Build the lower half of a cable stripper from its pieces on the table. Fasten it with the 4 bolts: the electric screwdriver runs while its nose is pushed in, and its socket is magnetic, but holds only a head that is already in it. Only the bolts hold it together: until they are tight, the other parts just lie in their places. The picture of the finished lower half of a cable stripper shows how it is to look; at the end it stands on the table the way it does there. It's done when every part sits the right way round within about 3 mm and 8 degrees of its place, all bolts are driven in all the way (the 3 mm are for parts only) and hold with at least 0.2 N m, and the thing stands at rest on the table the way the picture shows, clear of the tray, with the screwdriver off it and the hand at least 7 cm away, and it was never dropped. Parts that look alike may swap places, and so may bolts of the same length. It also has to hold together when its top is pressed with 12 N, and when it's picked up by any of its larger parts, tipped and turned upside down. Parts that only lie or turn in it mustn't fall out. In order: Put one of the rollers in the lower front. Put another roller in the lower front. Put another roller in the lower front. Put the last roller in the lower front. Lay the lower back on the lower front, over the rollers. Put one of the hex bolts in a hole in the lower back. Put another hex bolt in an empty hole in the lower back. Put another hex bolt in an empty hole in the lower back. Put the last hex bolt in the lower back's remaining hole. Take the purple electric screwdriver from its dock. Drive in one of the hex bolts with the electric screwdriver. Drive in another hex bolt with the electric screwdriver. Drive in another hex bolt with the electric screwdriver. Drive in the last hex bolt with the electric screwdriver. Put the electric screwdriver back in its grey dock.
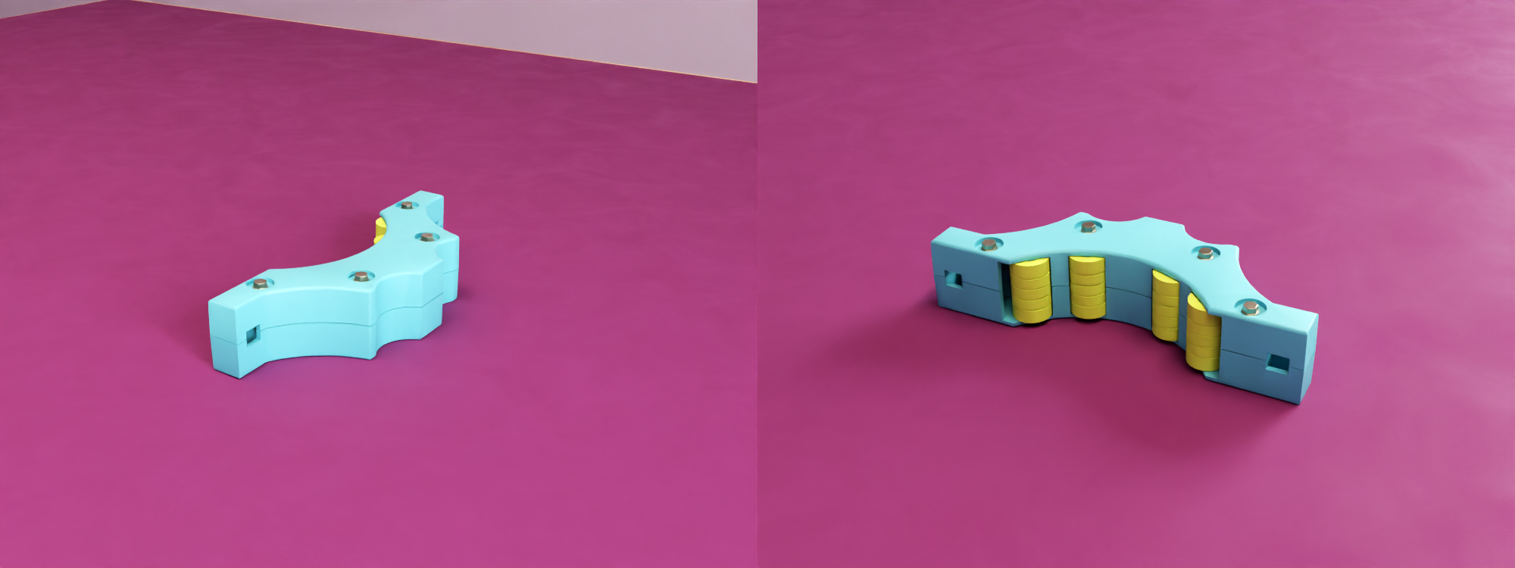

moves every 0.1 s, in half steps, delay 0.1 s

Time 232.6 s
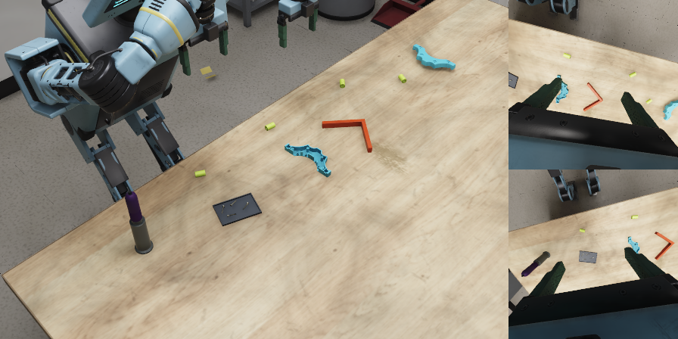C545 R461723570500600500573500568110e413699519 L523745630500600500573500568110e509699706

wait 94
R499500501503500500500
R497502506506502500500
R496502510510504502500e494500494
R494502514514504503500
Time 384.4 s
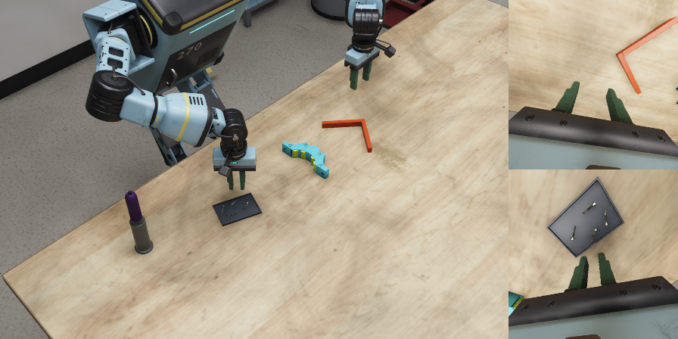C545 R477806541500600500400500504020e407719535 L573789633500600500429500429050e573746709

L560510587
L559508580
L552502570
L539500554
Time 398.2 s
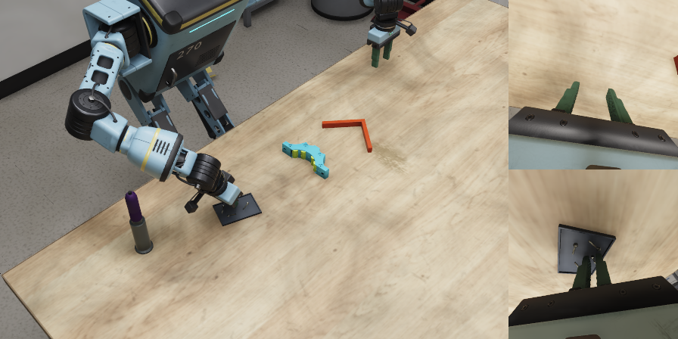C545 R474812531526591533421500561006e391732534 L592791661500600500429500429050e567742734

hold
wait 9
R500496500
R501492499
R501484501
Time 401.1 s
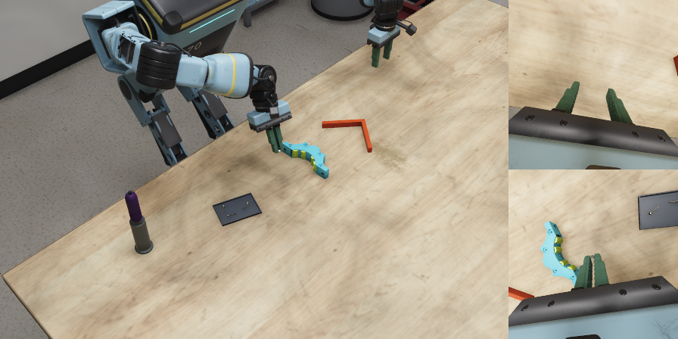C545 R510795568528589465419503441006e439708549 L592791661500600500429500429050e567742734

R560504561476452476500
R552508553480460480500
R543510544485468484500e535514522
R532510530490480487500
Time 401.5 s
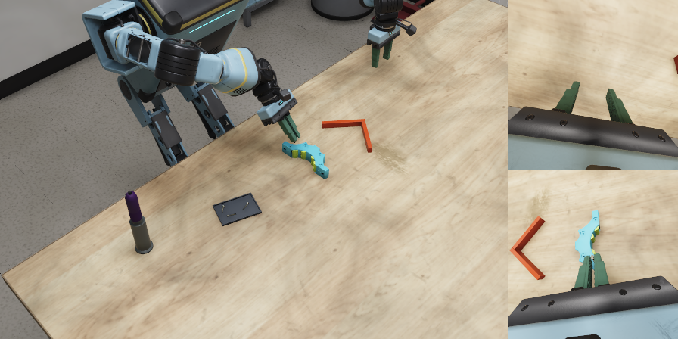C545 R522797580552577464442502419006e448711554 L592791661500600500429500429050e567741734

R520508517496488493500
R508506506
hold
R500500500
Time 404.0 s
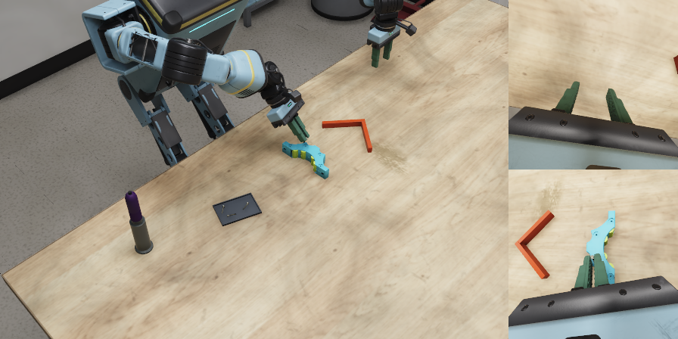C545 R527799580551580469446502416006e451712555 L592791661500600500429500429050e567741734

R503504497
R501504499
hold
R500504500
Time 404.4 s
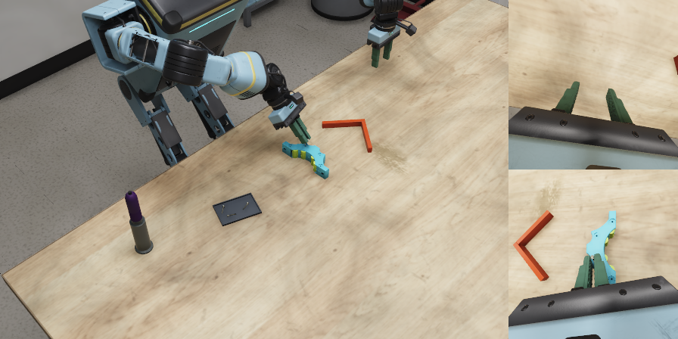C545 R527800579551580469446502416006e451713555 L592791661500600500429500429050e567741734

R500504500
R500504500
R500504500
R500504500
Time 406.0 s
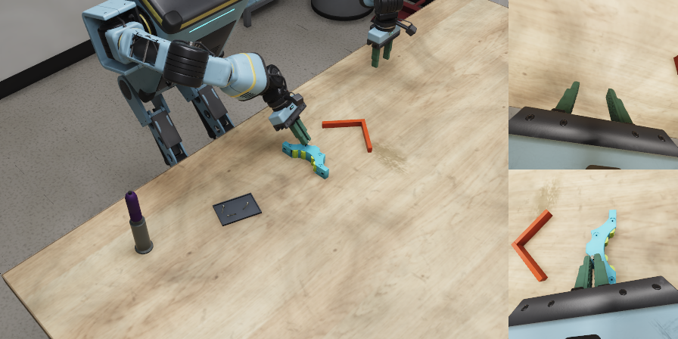C545 R527801579551580469446502416006e451713555 L592791661500600500429500429050e567741734

R501498501
R503500503
R503500503
R501502501
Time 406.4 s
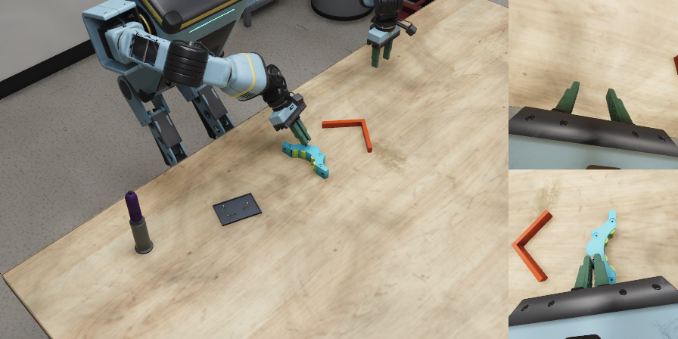C545 R528801579551580469446502416006e451713555 L592791661500600500429500429050e567741734

R500502500
R499504499
R499504496
R499504496499500499500
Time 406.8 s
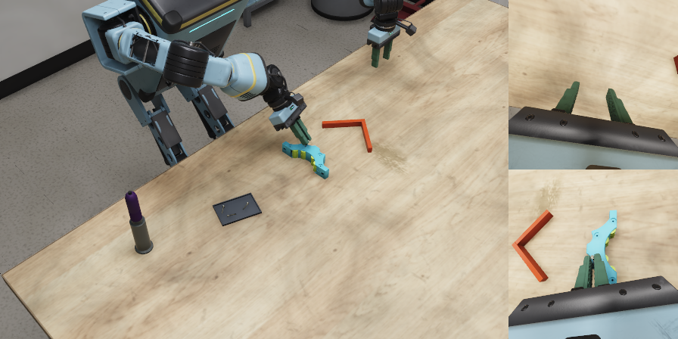C545 R528801579551580469446502416006e451714555 L592791661500600500429500429050e567741734

R500504497497500494500
R500502500493500487500
R500498500487500482500
R499498501486500477500
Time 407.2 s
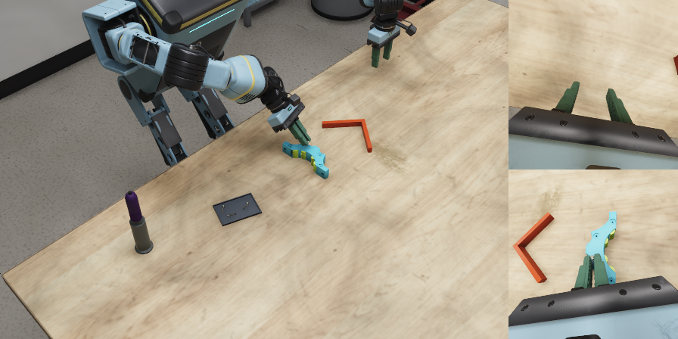C545 R528802579556575466446502416006e451715555 L592791661500600500429500429050e567741734

R496498504485500476500
R494498503486500477500
R497500503487500479500
R499504501490500482500
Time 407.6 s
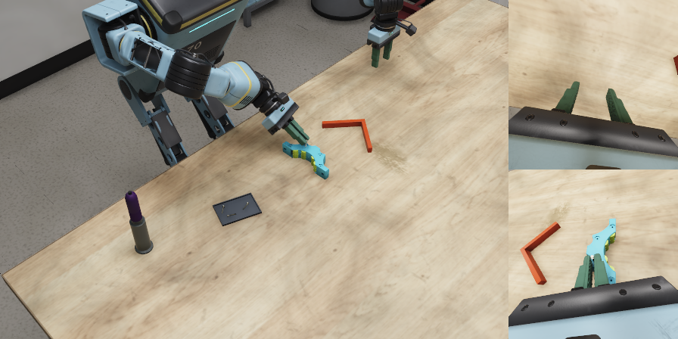C545 R527801580569559458447503415006e452722554 L592791661500600500429500429050e567741734

R499504501492500486500
R497504500494500491500
R497504500
R499504501
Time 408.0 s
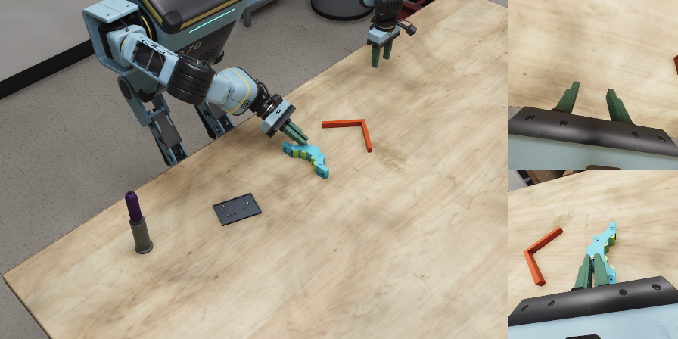C545 R526802580573552456447503415006e453725554 L592791661500600500429500429050e567741734

R500502503
hold
hold
hold
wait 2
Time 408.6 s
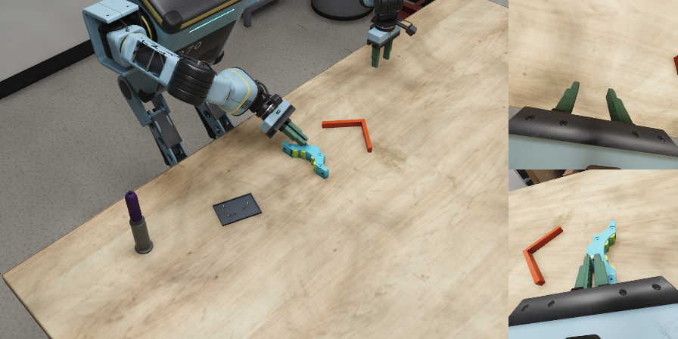C545 R526802580573552456447503415006e453726554 L592791661500600500429500429050e567741734

R499500501500500500515
R500500500500500500508
R500500500
hold
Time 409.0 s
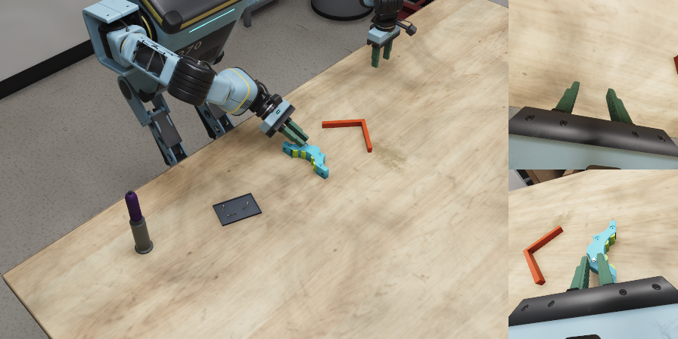C545 R526802580573552456447503415014e453726554 L592791661500600500429500429050e567741734

hold
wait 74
R500498500
R500496500
R500490500
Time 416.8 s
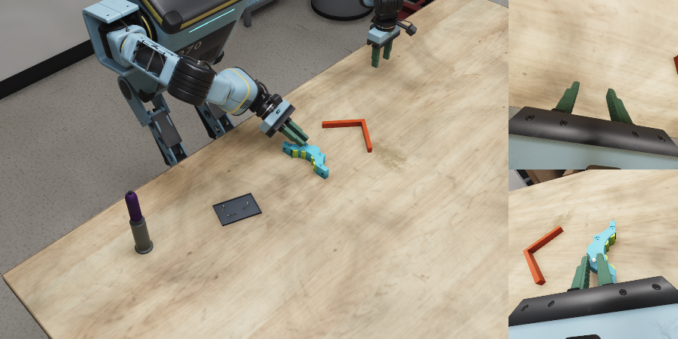C545 R526802580573552456447503415014e453726554 L592791661500600500429500429050e567741734

R499482499500502500500
R493478493503508503500e497478500
R487478487506514506506 Le500500500
R480480477510524510500
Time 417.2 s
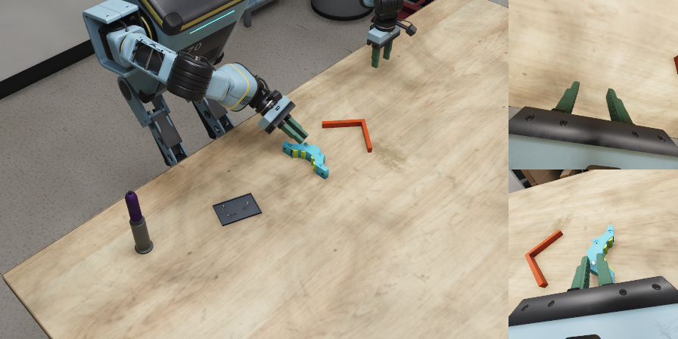C545 R525799579571553454443503418016e452723554 L592791661500600500429500429050e567742734

R475484463514534514500
R461498454520544520500
R451496447524552521500
R444500443530558521500
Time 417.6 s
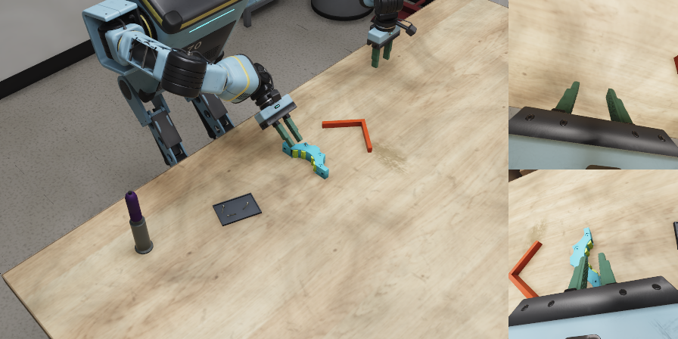C545 R517796569544569443419504442020e448718551 L592791661500600500429500429050e567741734

R441502443532560519500
R440502444534562514500
R441498446537562512500
R444498446537560506500e444506468
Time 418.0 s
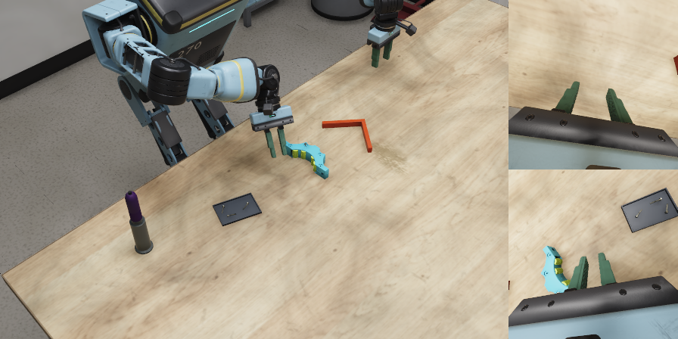C545 R505796559514585449402504480020e441719547 L592791661500600500429500429050e567741734

R447500446537560500500
R448504447537562497500
R450510449537562495500
R454512447535560488500
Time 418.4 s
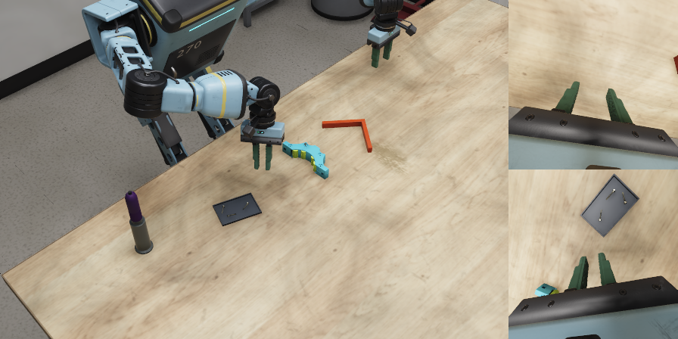C545 R493796547495596474404503527020e427722539 L592791661500600500429500429050e567741734

R455516449534560483500e420522478
R457516447531560480500
R459514447528560478500
R461518449524558476500
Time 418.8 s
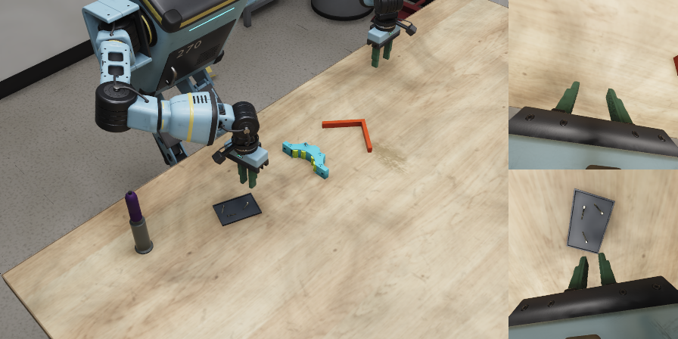C545 R484799535503600500427502568020e409727534 L592791661500600500429500429050e567741734

R462518450520554475500
R468518456516544479500
R475520460511534483500
R483518469507524487500
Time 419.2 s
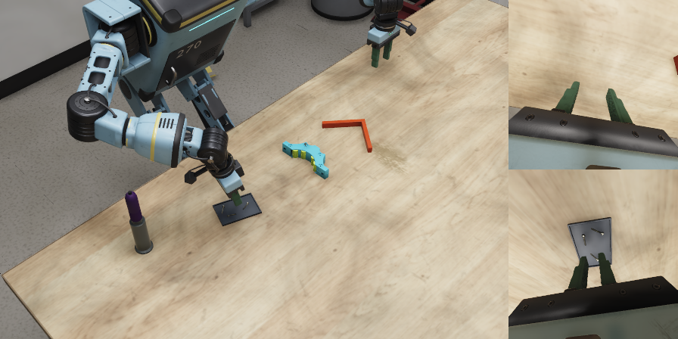C545 R476804524523597510460500592020e389734534 L592791661500600500429500429050e567741734

R489514480504514493500
R493508490501506496500
hold
hold
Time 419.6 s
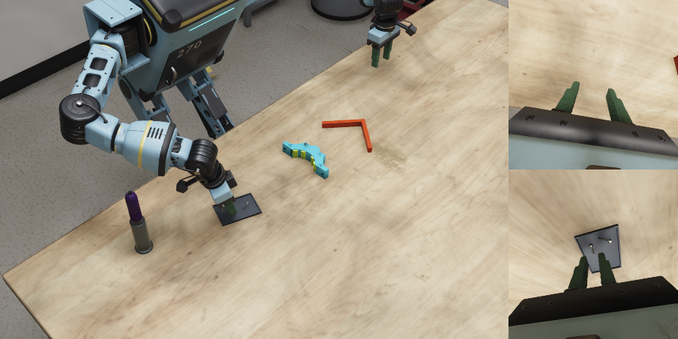C545 R474806521528596510467500594020e386736535 L592791661500600500429500429050e567741734

hold
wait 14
R500500500500500500491
hold
R499502499
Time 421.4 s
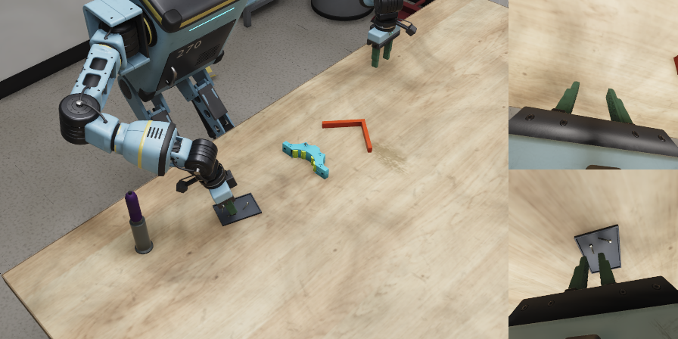C545 R474806521528596510466500594012e386736535 L592791661500600500429500429050e567741734

R497504500
R494506500
R494508500
R496510499500498500500
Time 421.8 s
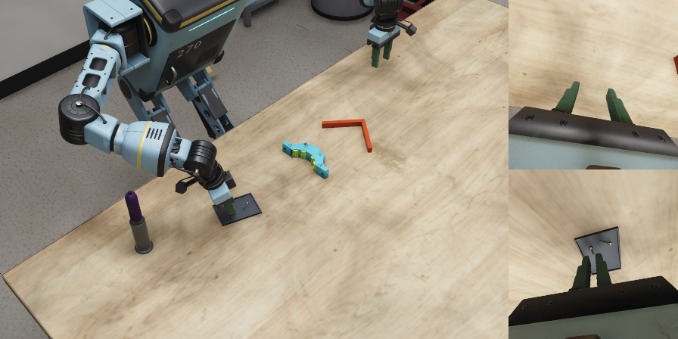C545 R473807521528596510466500594011e385736535 L592791661500600500429500429050e567741734

R497510497
R496510496e501496499
R497510497
R497508500
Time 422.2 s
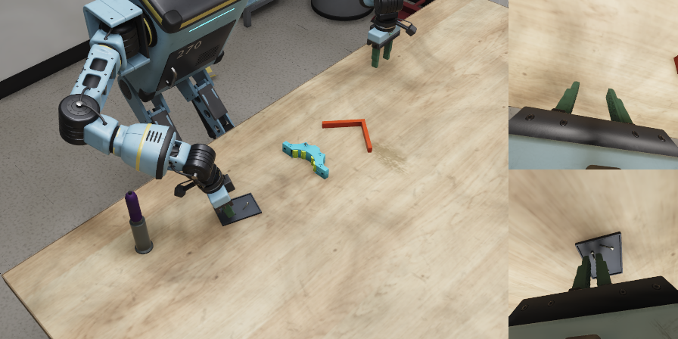C545 R472809520527596510465500594011e385736535 L592791661500600500429500429050e567741734

R497508500
R499510499
R499510499
R499508501
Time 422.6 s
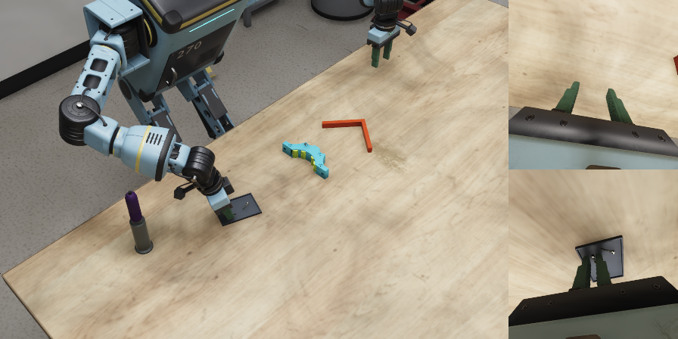C545 R472811520528596510465500594011e385737535 L592791661500600500429500429050e567741734

R499506501
R500504500
R500500500
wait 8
R500500500500500500489
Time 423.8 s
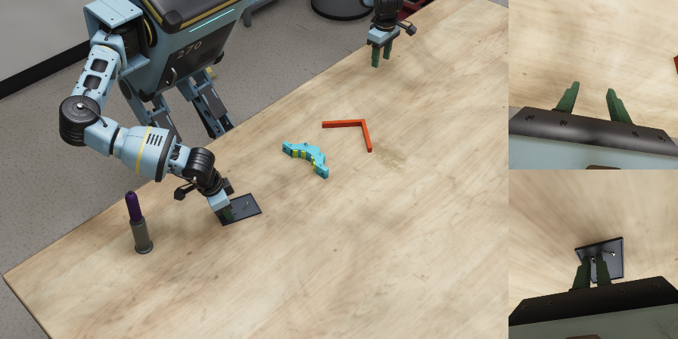C545 R472812520528596510465500594011e385737535 L592791661500600500429500429050e567741734

hold
hold
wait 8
R500498500
R500494500
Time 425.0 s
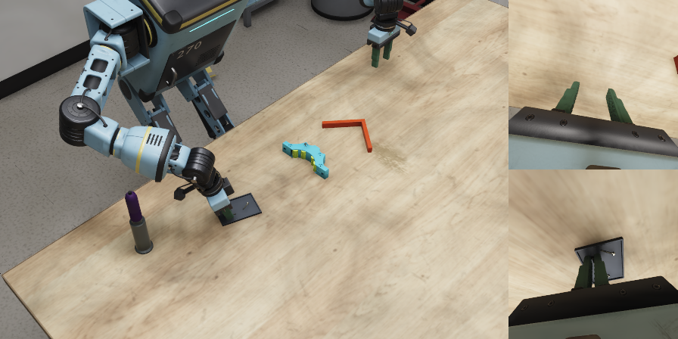C545 R472812520527596510465500594006e385737535 L592791661500600500429500429050e567741734

R500488500
R501482499
R501478499500504503500
R506476500500512506500
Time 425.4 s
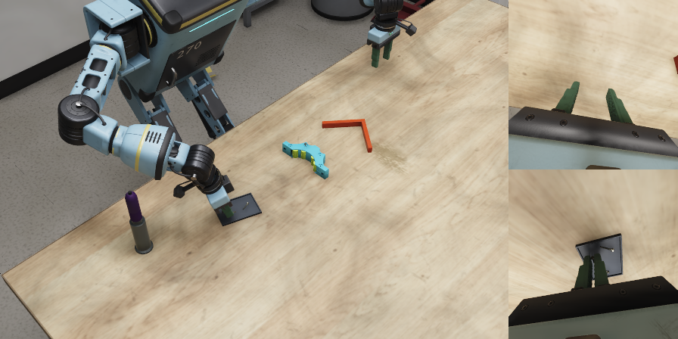C545 R472809520527596510466500594006e385736535 L592791661500600500429500429050e567741734

R511474503499522510500
R517474506497532514500
R524476510498540518500
R528482517500550523500e559476495
